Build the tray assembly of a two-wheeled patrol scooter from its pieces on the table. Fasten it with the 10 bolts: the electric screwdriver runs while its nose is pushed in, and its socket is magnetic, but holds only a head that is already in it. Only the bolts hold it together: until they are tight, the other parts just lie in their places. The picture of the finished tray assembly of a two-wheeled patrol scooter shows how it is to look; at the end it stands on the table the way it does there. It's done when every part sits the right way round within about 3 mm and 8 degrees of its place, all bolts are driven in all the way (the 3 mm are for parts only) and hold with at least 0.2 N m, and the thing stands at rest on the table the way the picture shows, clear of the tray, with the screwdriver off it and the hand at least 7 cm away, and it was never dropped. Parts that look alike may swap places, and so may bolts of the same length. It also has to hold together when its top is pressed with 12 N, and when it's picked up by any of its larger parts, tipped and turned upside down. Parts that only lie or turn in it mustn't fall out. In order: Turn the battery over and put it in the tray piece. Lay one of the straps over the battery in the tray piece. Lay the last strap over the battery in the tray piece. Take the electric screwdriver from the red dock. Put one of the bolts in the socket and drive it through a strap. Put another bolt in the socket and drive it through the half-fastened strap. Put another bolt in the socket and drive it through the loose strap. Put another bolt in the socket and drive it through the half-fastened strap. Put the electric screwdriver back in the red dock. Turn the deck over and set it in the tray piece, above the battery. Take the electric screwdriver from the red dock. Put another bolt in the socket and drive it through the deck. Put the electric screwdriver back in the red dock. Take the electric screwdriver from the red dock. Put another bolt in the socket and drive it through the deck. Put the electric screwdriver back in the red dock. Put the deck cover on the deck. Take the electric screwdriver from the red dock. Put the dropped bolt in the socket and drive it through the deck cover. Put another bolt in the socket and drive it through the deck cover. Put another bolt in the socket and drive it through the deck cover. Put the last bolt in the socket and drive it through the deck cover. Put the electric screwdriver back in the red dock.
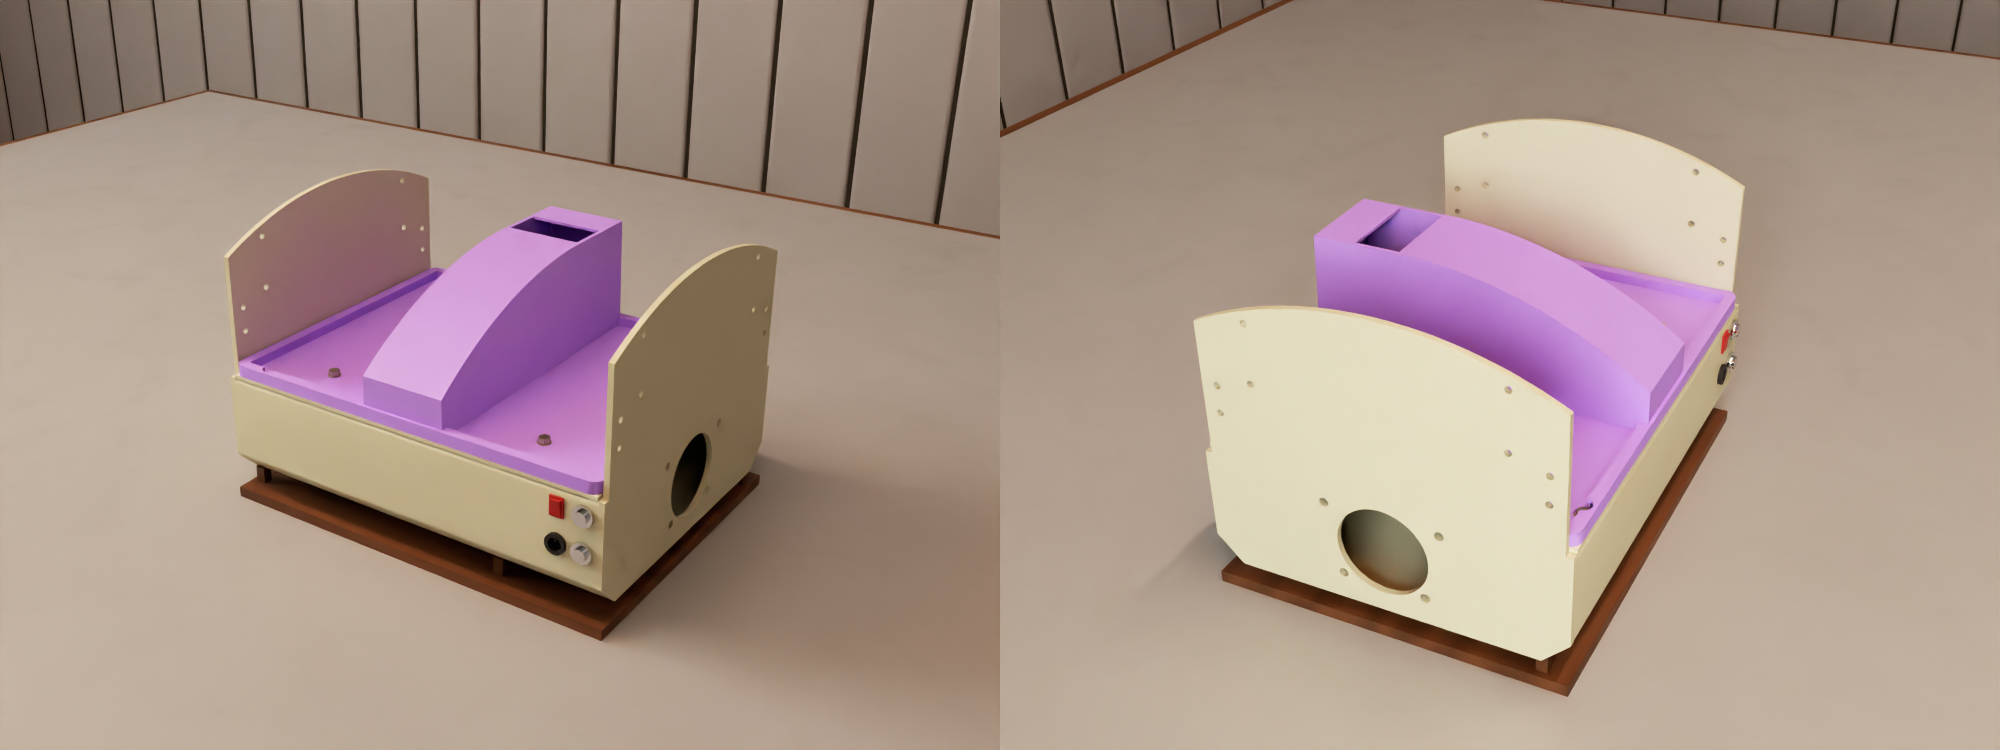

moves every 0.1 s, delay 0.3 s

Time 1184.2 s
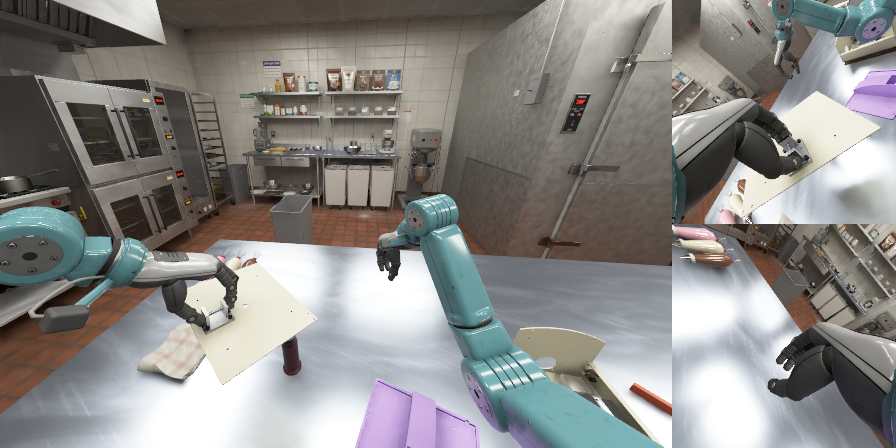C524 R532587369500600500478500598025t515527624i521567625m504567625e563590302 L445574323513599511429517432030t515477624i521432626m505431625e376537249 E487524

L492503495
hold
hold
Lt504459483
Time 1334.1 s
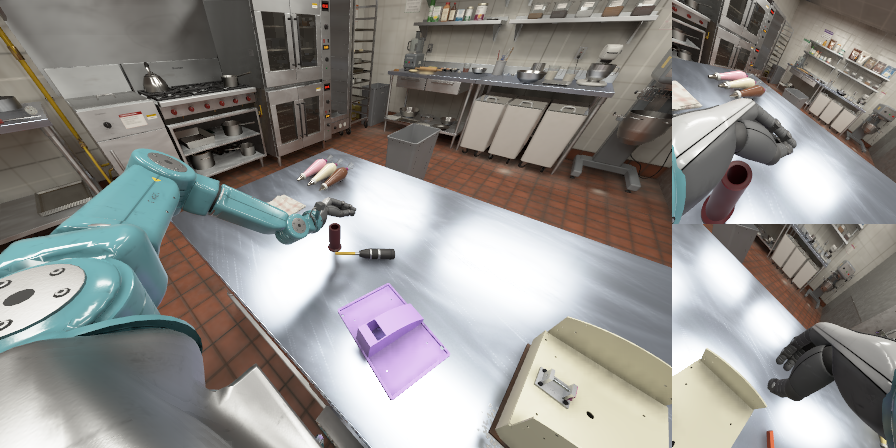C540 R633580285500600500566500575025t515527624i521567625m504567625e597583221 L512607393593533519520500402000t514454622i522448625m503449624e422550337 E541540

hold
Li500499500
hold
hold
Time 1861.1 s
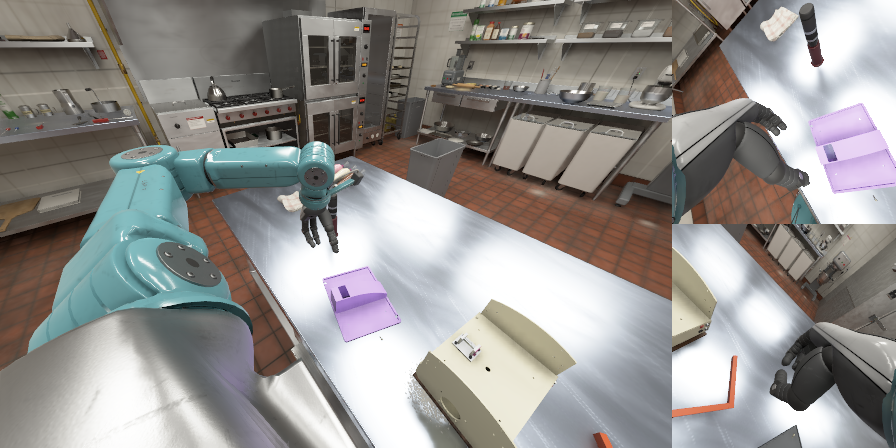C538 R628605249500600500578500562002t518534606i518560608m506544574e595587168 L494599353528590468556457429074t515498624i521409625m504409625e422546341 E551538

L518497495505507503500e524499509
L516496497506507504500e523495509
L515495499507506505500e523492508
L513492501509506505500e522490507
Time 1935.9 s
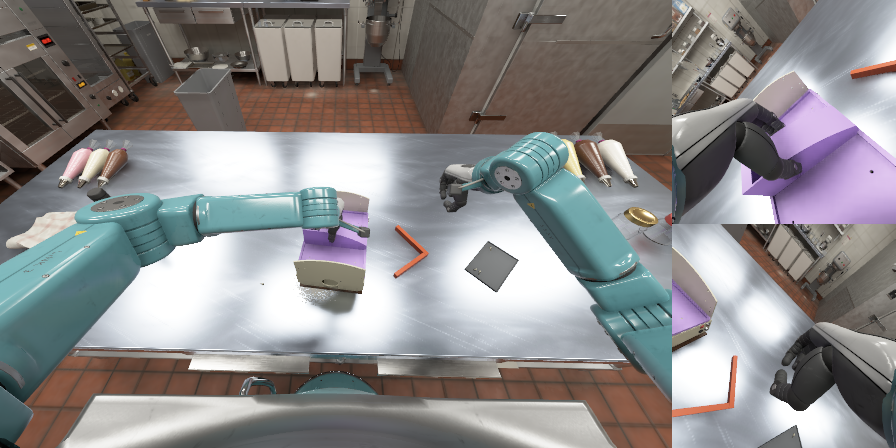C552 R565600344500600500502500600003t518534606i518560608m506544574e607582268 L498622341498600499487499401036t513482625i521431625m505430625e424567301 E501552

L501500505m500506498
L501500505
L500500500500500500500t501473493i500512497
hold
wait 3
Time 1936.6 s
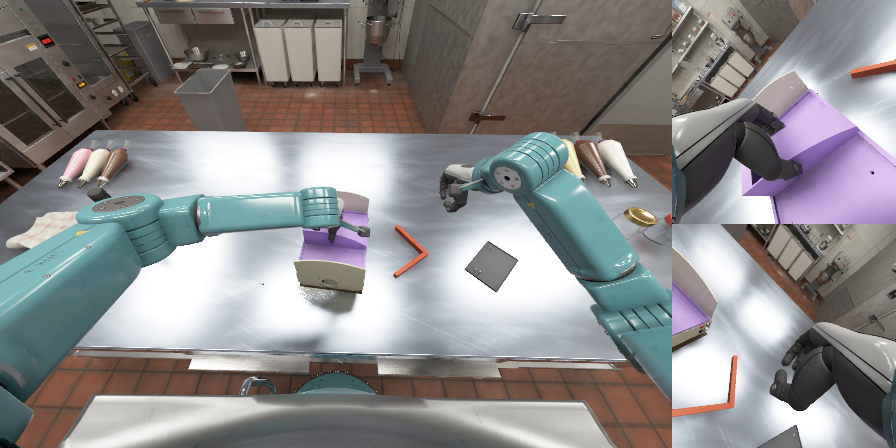C552 R565600344500600500502500600003t518534606i518560608m506544574e607582268 L498622341498600499487499401036t513482624i521431625m505430625e424567301 E501552

hold
hold
hold
Lt502474493
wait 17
Lt502474494
hold
hold
Li499513496
hold
hold
hold
hold
hold
hold
Lt503474494
hold
hold
Li499513497
hold
hold
hold
hold
hold
hold
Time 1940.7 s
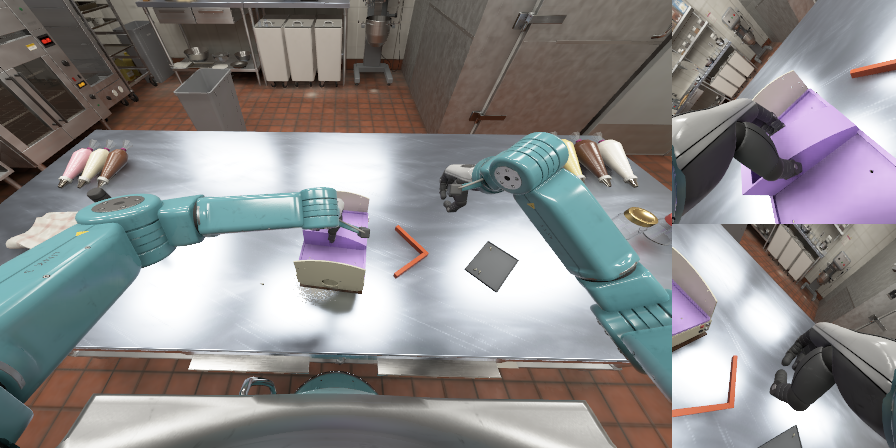C552 R565600344500600500502500600003t518534606i518560608m506544574e607582268 L498622341498600499487499401036t513482624i521431625m505430625e424567301 E501552

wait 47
L500499502t502474493
L499497503501501499500
L499496504501502499500
hold
hold
hold
hold
hold
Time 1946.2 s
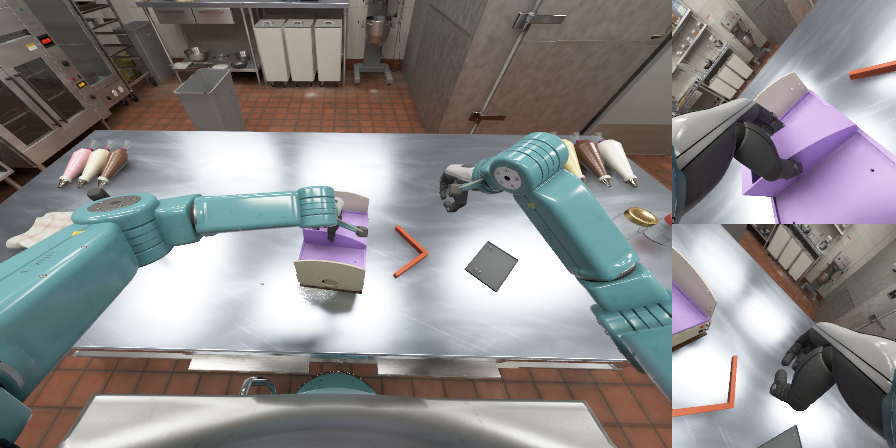C552 R565600344500600500502500600003t518534606i518560608m506544574e607582268 L498621341499600499485499401036t514482624i521431625m505430625e423567301 E501552

hold
hold
L499499504
L499500505t501474494
L499500506
L500500501500500500500i500512497
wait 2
Lt500473493
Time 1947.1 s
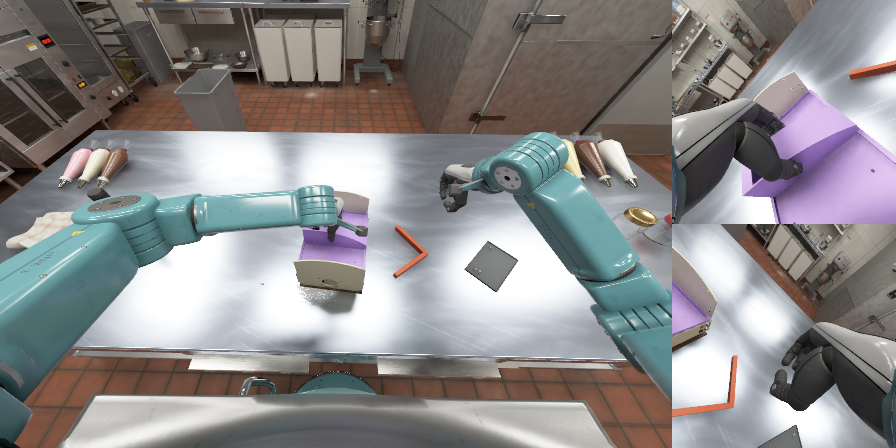C552 R565600344500600500502500600003t518534606i518560608m506544574e607582268 L498622341499600499485499401036t514483624i521432625m505431625e423567301 E501552

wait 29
Lt500474493
hold
hold
hold
hold
Lt499474493
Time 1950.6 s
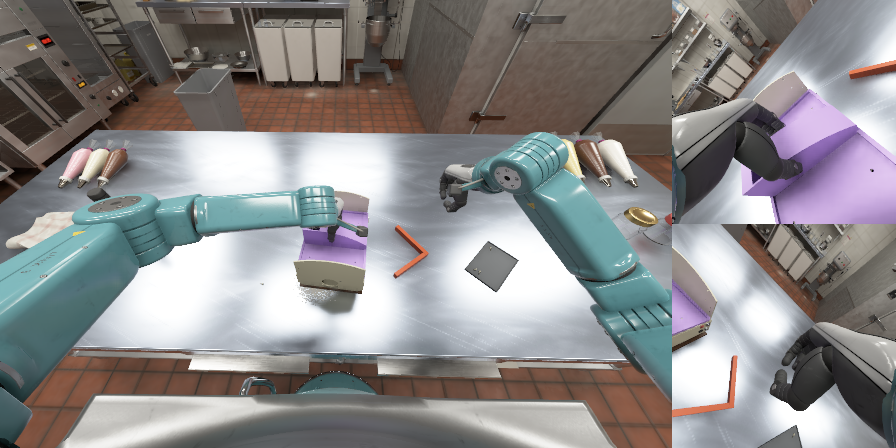C552 R565600344500600500502500600003t518534606i518560608m506544574e607582268 L498622341499600499485499401036t513482624i521431625m505430625e423567300 E501552

hold
hold
hold
hold
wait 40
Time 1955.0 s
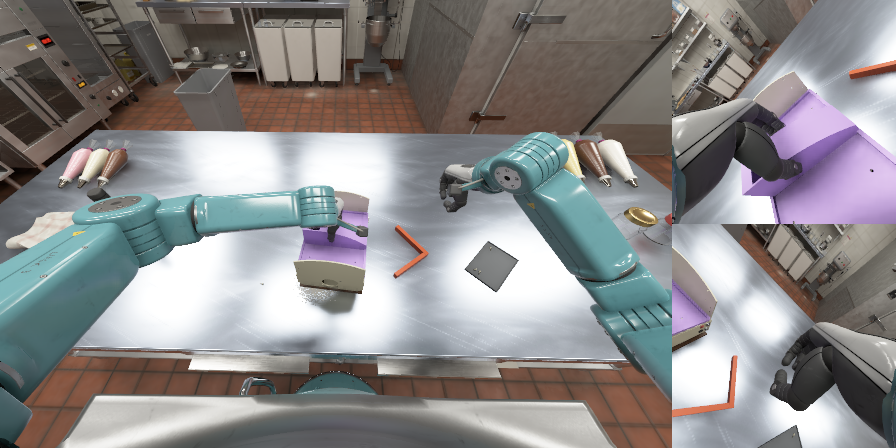C552 R565600344500600500502500600003t518534606i518560608m506544574e607582268 L498622341499600499485499401036t513482624i521431625m505430625e423567301 E501552

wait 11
L500498502501500500500
L501497502502500500500
L501497502
hold
L501498502
hold
Lt501474494
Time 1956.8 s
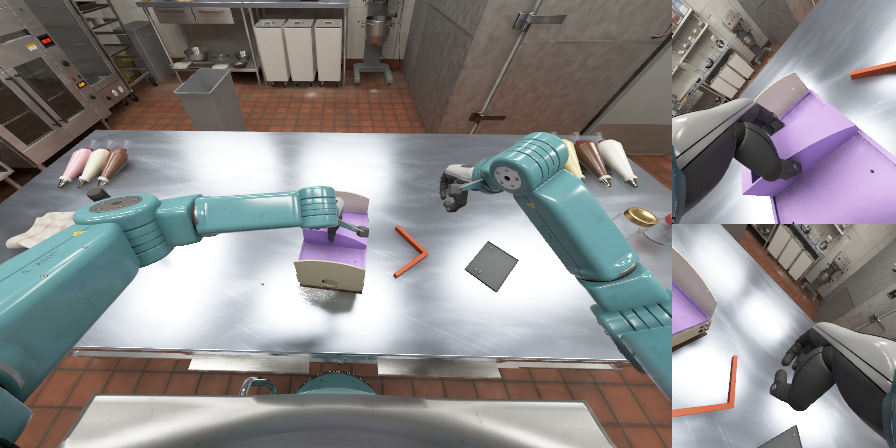C552 R565600344500600500502500600003t518534606i518560608m506544574e607582268 L498621341499600500486500401036t513481624i521431626m505430625e423567301 E501552

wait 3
L502499502
L502500503
L502501503
L500500500500500500500
hold
Lt501473493
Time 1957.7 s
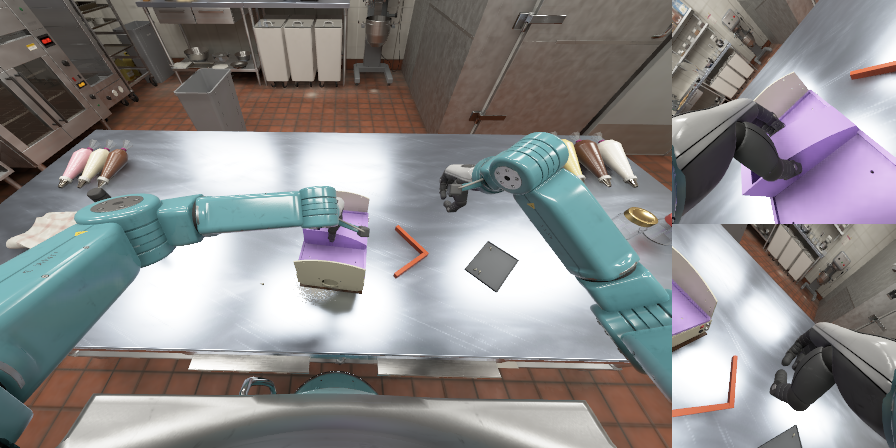C552 R565600344500600500502500600003t518534606i518560608m506544574e607582268 L498622341499600500486499401036t513482624i521431625m505430625e423567301 E501552

Lt501474493
Li500513496
hold
hold
hold
hold
hold
hold
hold
hold
hold
Lt502474494
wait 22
Lm500507498
hold
hold
hold
hold
hold
hold
Lt503474494
hold
hold
hold
hold
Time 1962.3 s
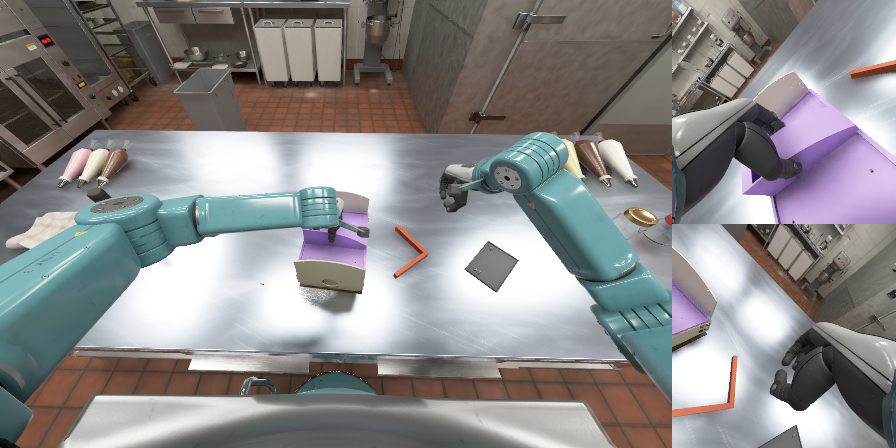C552 R565600344500600500502500600003t518534606i518560608m506544574e607582268 L498622341498600499486499401036t513481624i522430625m505430625e423567300 E501552

hold
hold
hold
hold
hold
Li499513497
hold
Lt502474493
hold
hold
hold
hold
Li499514496
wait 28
Lm500508497
hold
hold
hold
L500498503501501500500i500513497
L500497504502502499500
L500497504m500507498
hold
L500498504502500500500
hold
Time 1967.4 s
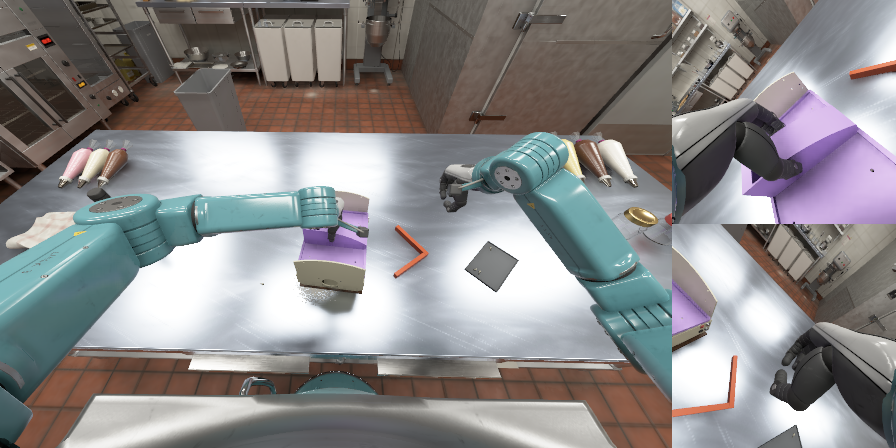C552 R565600344500600500502500600003t518534606i518560608m506544574e607582268 L498621341499600500485500401036t514482624i521431625m505430625e423567301 E501552

hold
hold
hold
hold
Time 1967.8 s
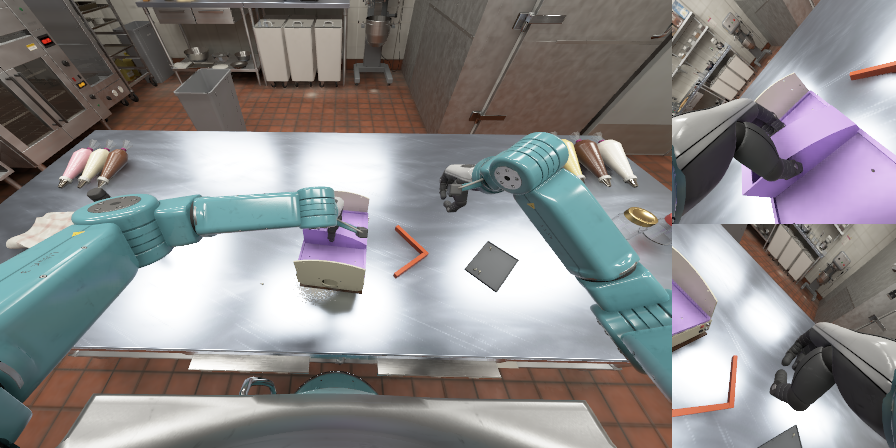C552 R565600344500600500502500600003t518534606i518560608m506544574e607582268 L498621341499600501485500401036t514482624i521431625m504430625e423567301 E501552

hold
hold
L500499505
L500500506
L500500506t501473493
L500500500500500500500i499511497m500505498
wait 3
L500499502
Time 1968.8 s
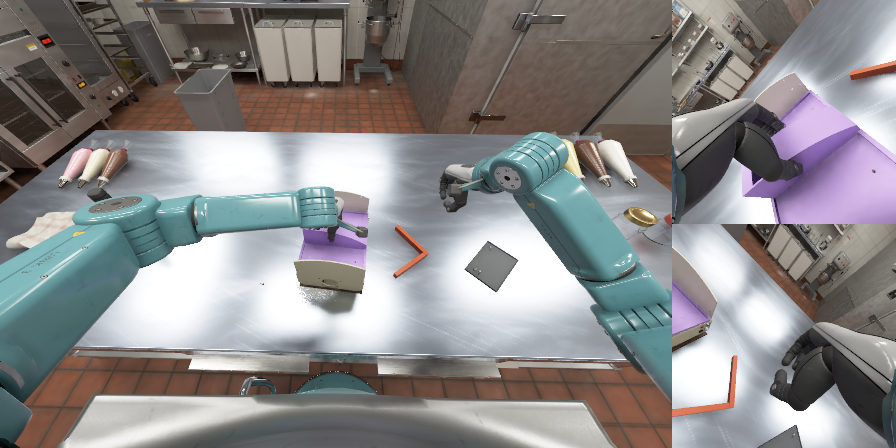C552 R565600344500600500502500600003t518534606i518560608m506544574e607582268 L498622341499600500485500401036t514483624i521432625m504431625e423567301 E501552

hold
hold
hold
hold
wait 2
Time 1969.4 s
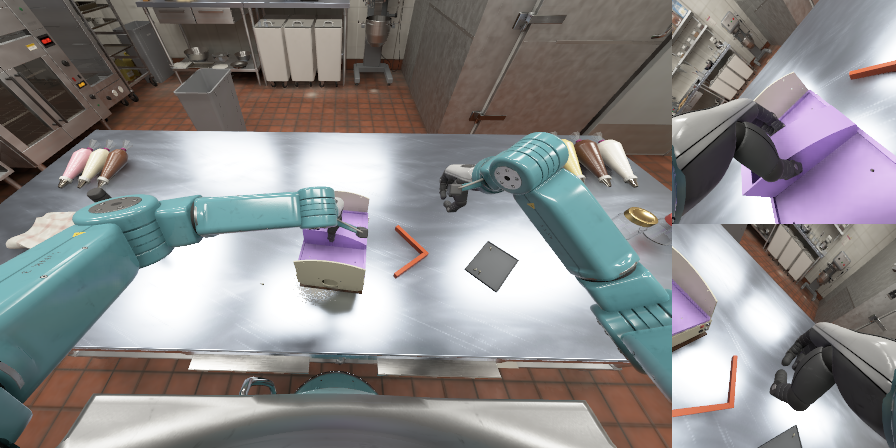C552 R565600344500600500502500600003t518534606i518560608m506544574e607582268 L498621341499600500485500401036t514482624i521431625m504430625e423567300 E501552

hold
Lt501473494
hold
hold
hold
hold
hold
hold
hold
hold
Lt500473493
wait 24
Lt500474493
hold
hold
hold
hold
hold
hold
hold
hold
hold
hold
hold
hold
hold
Lt499474493
hold
hold
hold
hold
hold
hold
hold
hold
hold
hold
hold
hold
hold
hold
hold
Li500513496
hold
hold
Li500513497
hold
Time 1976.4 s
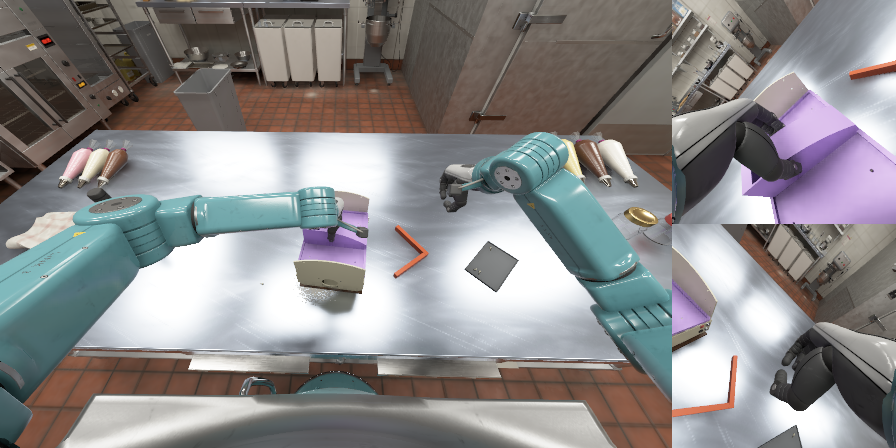C552 R565600344500600500502500600003t518534606i518560608m506544574e607582268 L498621341499600500485500401036t513482624i521431625m504430625e423567300 E501552

hold
hold
hold
hold
hold
hold
hold
Lt500474493
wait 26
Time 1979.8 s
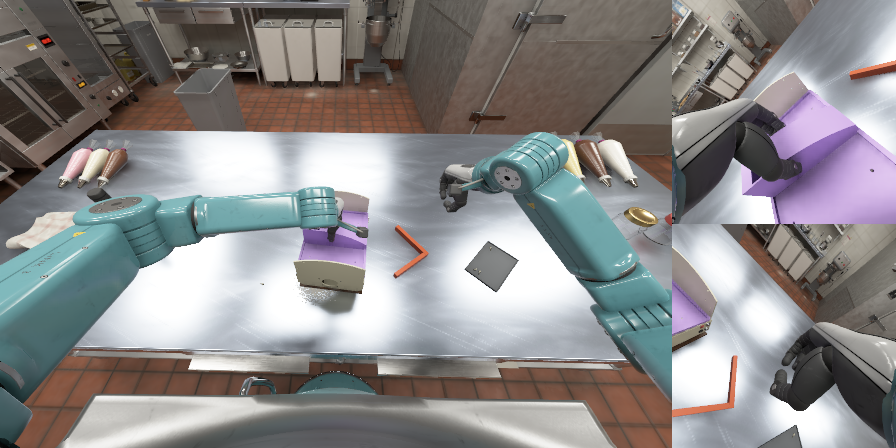C552 R565600344500600500502500600003t518534606i518560608m506544574e607582268 L498621341499600500485500401036t513482624i521431626m504430625e423567300 E501552

hold
hold
hold
hold
hold
hold
hold
Lt501474493
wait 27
Li499514496
hold
hold
Lt501474494
hold
hold
hold
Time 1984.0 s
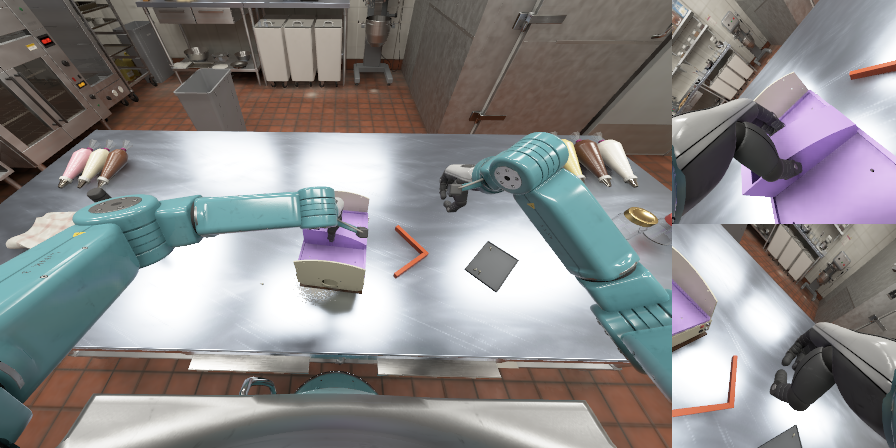C552 R565600344500600500502500600003t518534606i518560608m506544574e607582268 L498621341499600500485500401036t513482624i521431625m504430625e423567300 E501552

hold
hold
hold
hold
hold
hold
hold
hold
hold
hold
hold
hold
Lt500474493
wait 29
L500499501
L500498500502501499500
L500498499503501499500
L500497499t500474494
L501497499502500500500
hold
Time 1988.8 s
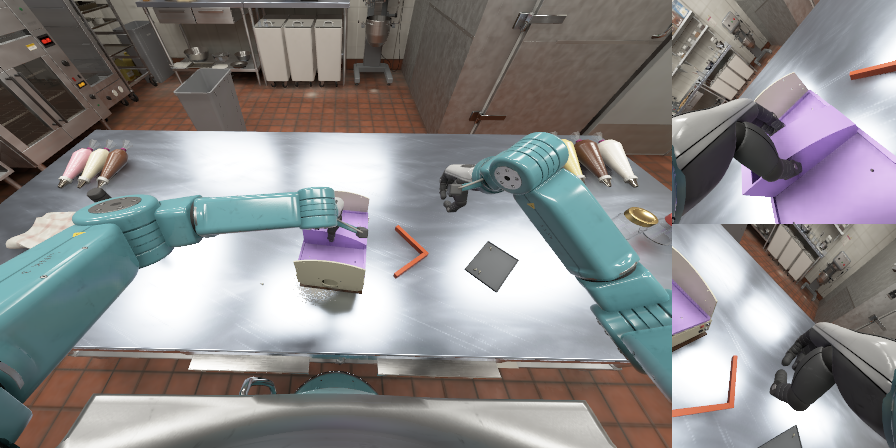C552 R565600344500600500502500600003t518534606i518560608m506544574e607582268 L498621341499600501485501401036t513481624i521430625m504430625e422568300 E501552

hold
hold
hold
hold
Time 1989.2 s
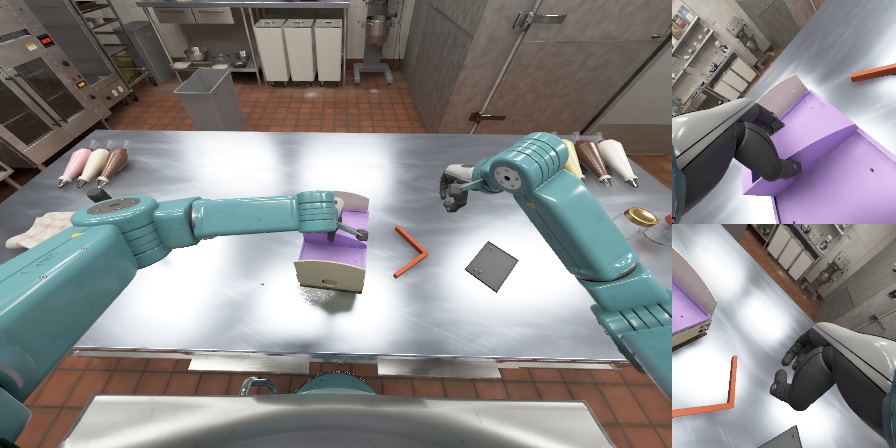C552 R565600344500600500502500600003t518534606i518560608m506544574e607582268 L498620340499600503485503401036t513481624i521430625m504429625e422568300 E501552

hold
L500500500
L500501500
L500502500
L499502500
L499502501
L500503501
L500503500t501474494
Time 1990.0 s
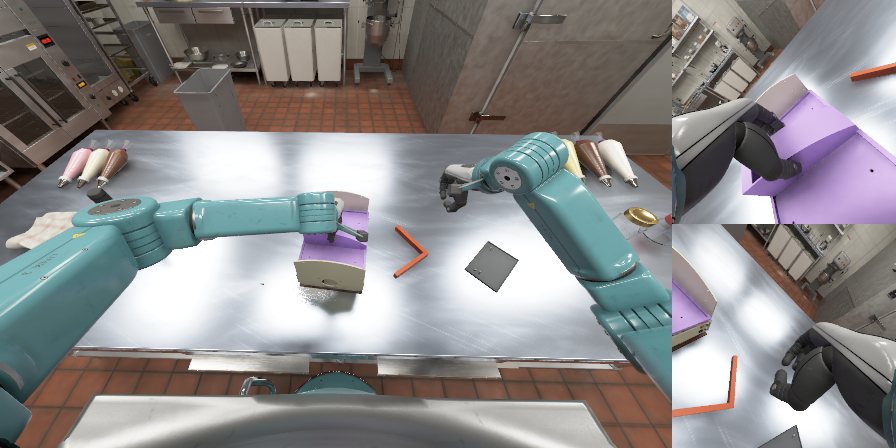C552 R565600344500600500502500600003t518534606i518560608m506544574e607582268 L498621340499600503485503401036t513481624i521430625m504429625e422568300 E501552

L500503500
L500500500
hold
hold
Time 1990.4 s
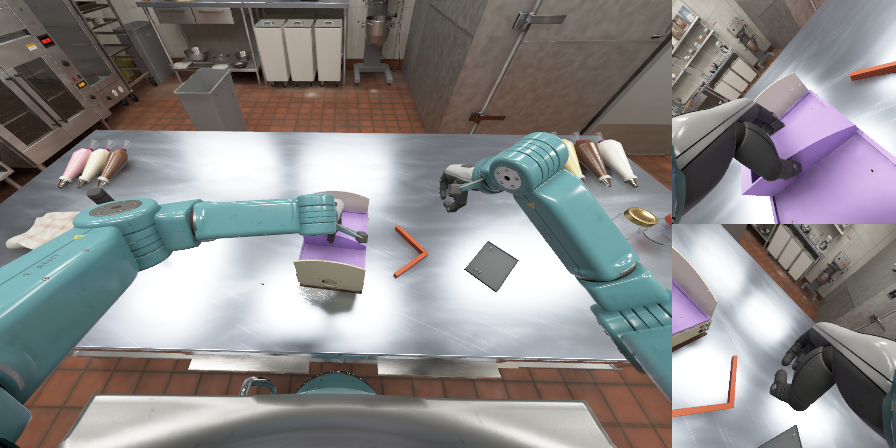C552 R565600344500600500502500600003t518534606i518560608m506544574e607582268 L498622340499600503485503401036t513481624i521430625m504429625e422569300 E501552

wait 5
L500499501
L499500501t502474493
L499501501501501499500
hold
L499501500
L499501499500501500500
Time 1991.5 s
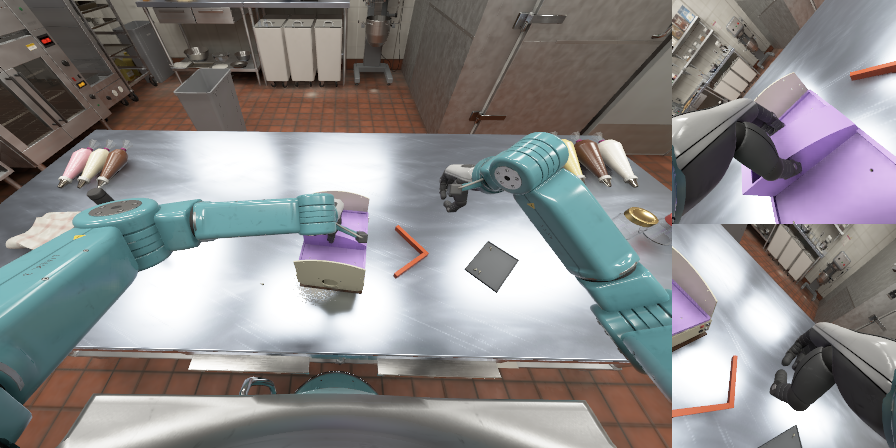C552 R565600344500600500502500600003t518534606i518560608m506544574e607582268 L498622340499600503485503401036t513481624i521430625m504429625e422569300 E501552

L500501499
Lm500508498
L501501500t501475494
L502501500
L502501501
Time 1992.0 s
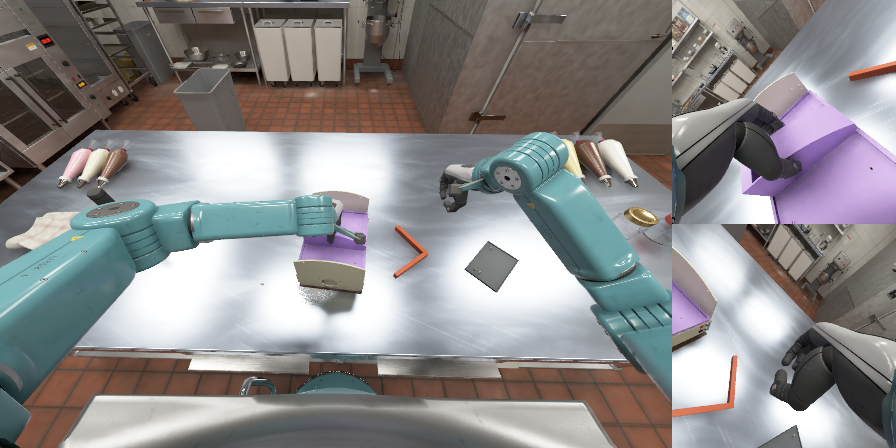C552 R565600344500600500502500600003t518534606i518560608m506544574e607582268 L498622340500600504484504401036t513480624i521429625m504429625e421569299 E501552

L501501502
hold
L499500502
hold
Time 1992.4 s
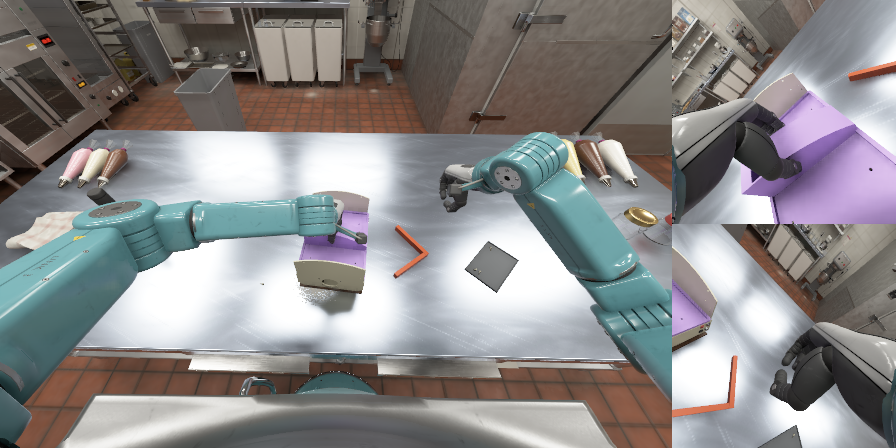C552 R565600344500600500502500600003t518534606i518560608m506544574e607582268 L498622340500600504484504401036t513481624i521429625m504429625e422569299 E501552

L498500502501500500500
L498500501
L499500501
L500501501
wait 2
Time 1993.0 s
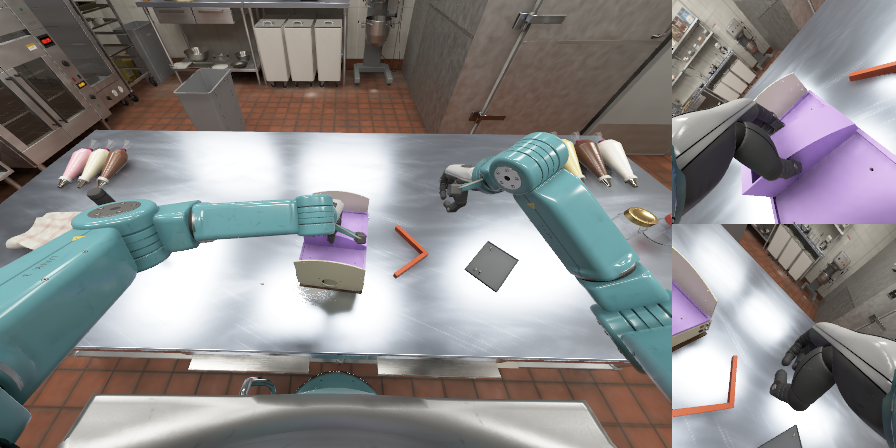C552 R565600344500600500502500600003t518534606i518560608m506544574e607582268 L498622340500600504484504401036t513481624i521430625m504429625e421569299 E501552

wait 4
Le512562464
Lt500475494
L496502500
hold
Lt501474493
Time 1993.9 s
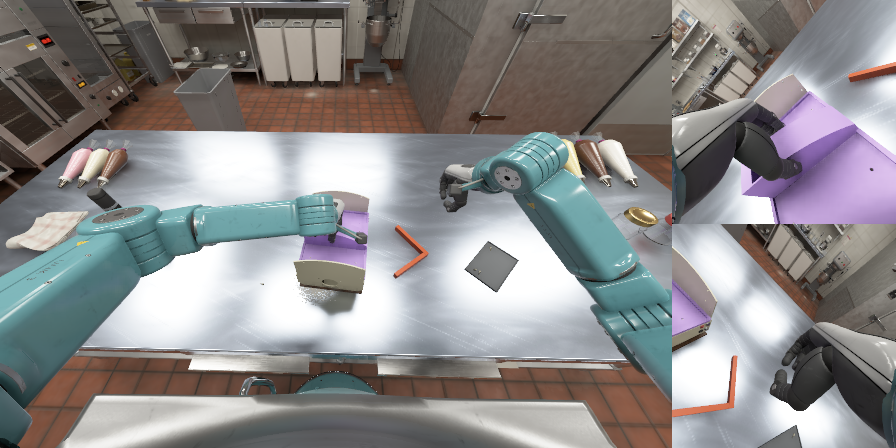C552 R565600344500600500502500600003t518534606i518560608m506544574e607582268 L499622340500600504483504402036t512481624i521430625m504429625e423576296 E501552

hold
hold
hold
hold
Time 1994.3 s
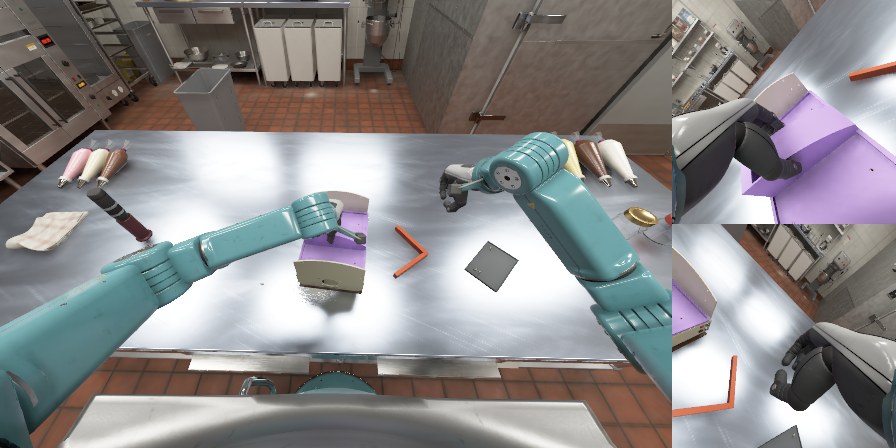C552 R565600344500600500502500600003t518534606i518560608m506544574e607582268 L498622340500600504484504401036t513481624i521430625m504429625e424585290 E501552

hold
hold
hold
hold
hold
hold
hold
hold
hold
hold
hold
hold
Lt502474494
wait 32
L500500501500500500500
L500500501500499500500
L500501501
hold
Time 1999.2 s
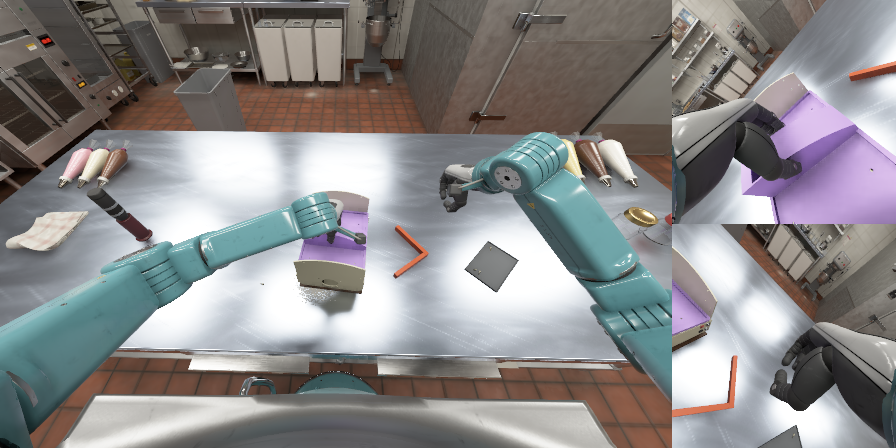C552 R565600344500600500502500600003t518534606i518560608m506544574e607582268 L498622340500600504484504401036t513481624i521430625m504429625e424585290 E501552

L499500500500501500500
hold
L500501500
L501501499t502474493
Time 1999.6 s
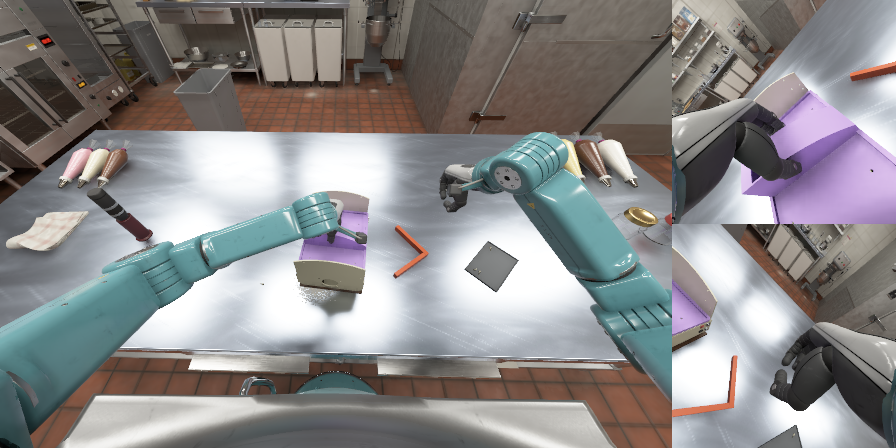C552 R565600344500600500502500600003t518534606i518560608m506544574e607582268 L498622340500600504485504401036t513481624i521430625m504429625e425585290 E501552

hold
L502500500500500500500
L502501501
hold
L500500502
L499500502
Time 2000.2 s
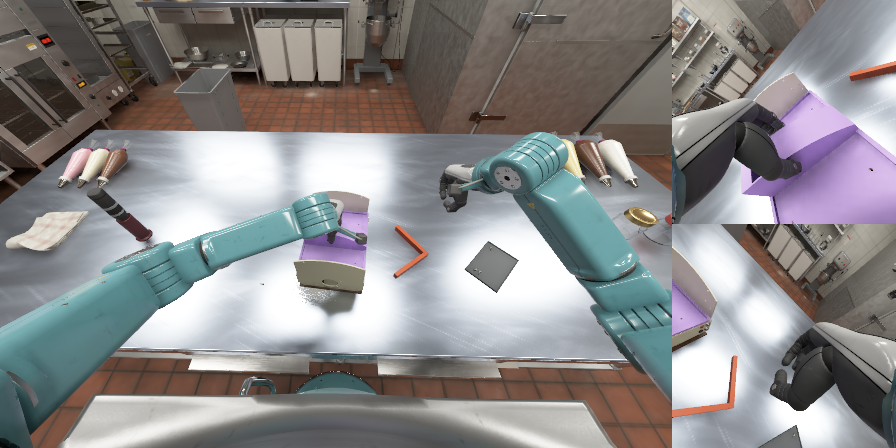C552 R565600344500600500502500600003t518534606i518560608m506544574e607582268 L498622340500600504484504401036t513481624i521429625m504429626e425585290 E501552

hold
Lt503474494
L499501501
L499500500
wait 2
L500501501
hold
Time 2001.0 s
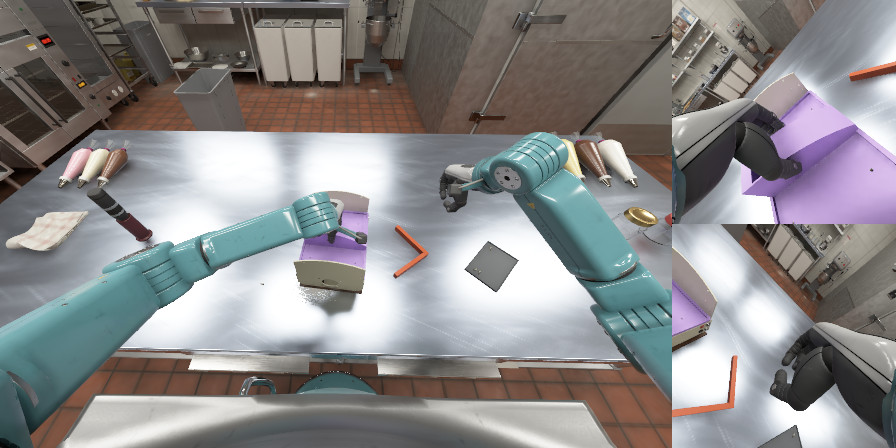C552 R565600344500600500502500600003t518534606i518560608m506544574e607582268 L498622340500600504484504401036t513481624i521429625m504429626e425585290 E501552

hold
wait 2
Le524540466
hold
hold
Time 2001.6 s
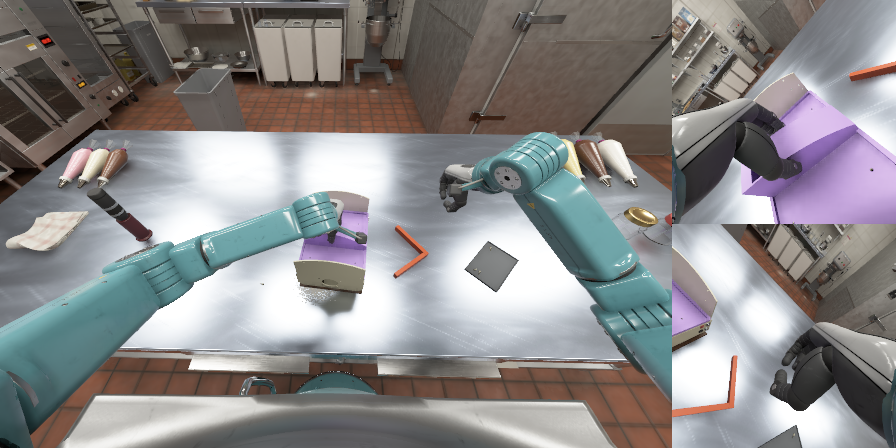C552 R565600344500600500502500600003t518534606i518560608m506544574e607582268 L498622340500600504484504401036t513481624i521430625m504429625e425585290 E501552

Lm501508497
hold
hold
hold
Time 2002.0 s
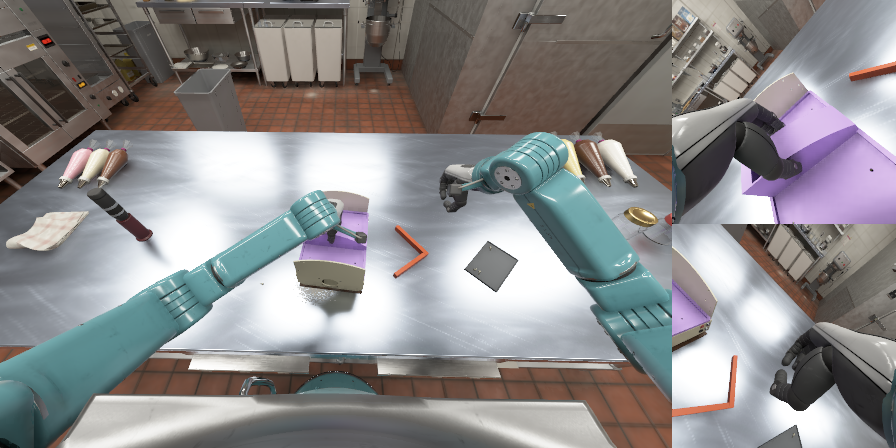C552 R565600344500600500502500600003t518534606i518560608m506544574e606582268 L498622340500600504484504401037t513481624i521430625m504429625e431595282 E501552

hold
hold
hold
hold
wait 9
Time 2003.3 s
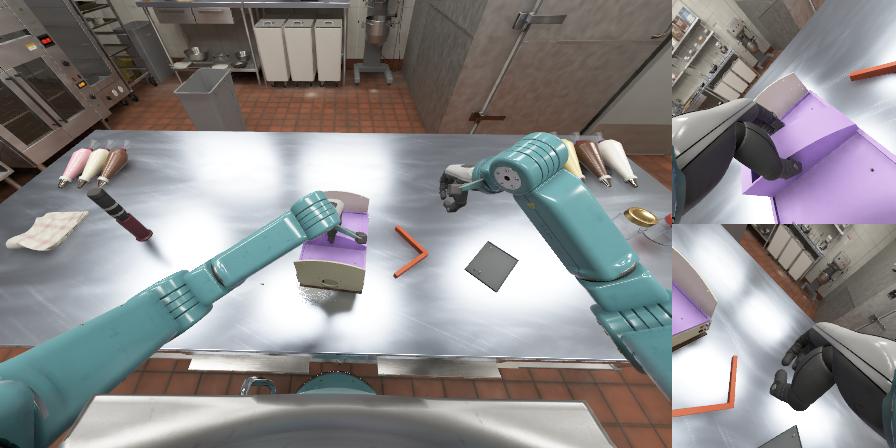C552 R565600344500600500502500600003t518534606i518560608m506544574e607582268 L498622340500600504484504401037t513481624i521430625m505429625e431595282 E501552

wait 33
Lt502476494i499513497m500507498
Lt501489498i500506499m500503499
Lt500501500i500499500m500499500
L500501500t500501500
Lt500501500i500498500m500498500
Lt500501500i500498500m500498500
Lt500503500i500496500m500496500
Lt501508500i500490500m500491500
Lt502512500i500486500m500487500
Li500487500m499488500
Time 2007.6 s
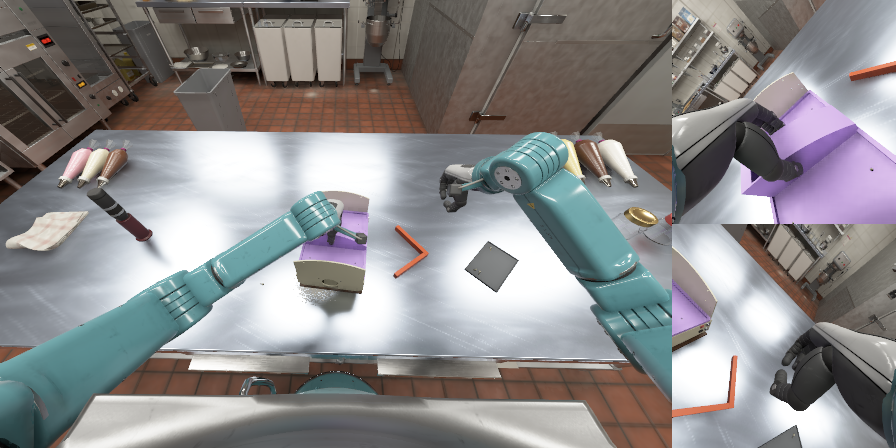C552 R565600344500600500502500600003t518534606i518560608m506544574e607582268 L498622340500600504484504401043t513484624i521426626m505426625e431595282 E501552

Lm499492500
hold
hold
hold
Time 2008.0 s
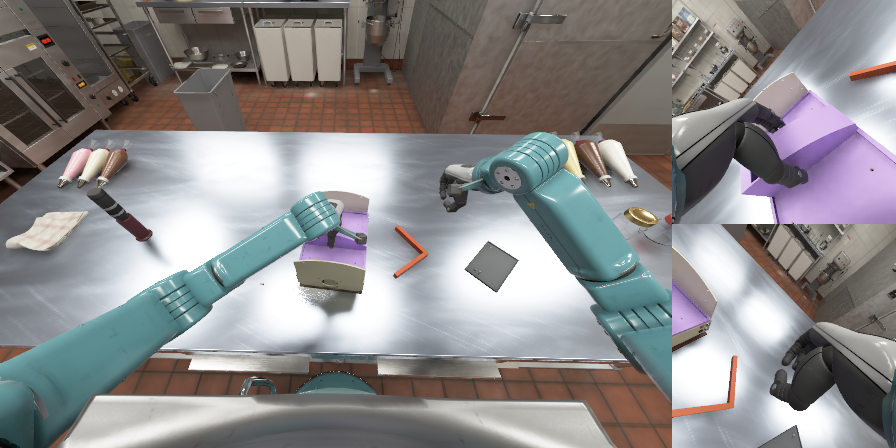C552 R565600344500600500502500600003t518534606i518560608m506544574e607582268 L498622340500600504484504401068t515495624i521411626m504412626e431595282 E501552

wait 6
L500492500
L500481500
L499468500
L498458499e502484517
